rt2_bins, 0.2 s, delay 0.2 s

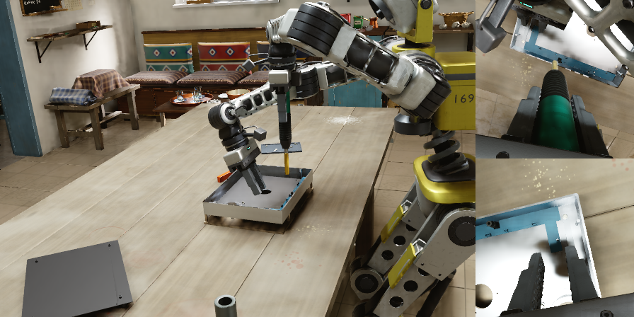R 430 126 104, -39 9 -92, 23 97 -1, 24. L 360 76 283, 0 0 -100, -10 -100 0, 31. Base. Camera 238 1359 647, 18 -92 -34, -98 -16 -7

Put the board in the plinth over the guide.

0 128 128 130 128 128 128 199 128 128 128 128 128 128 255 128 128 128
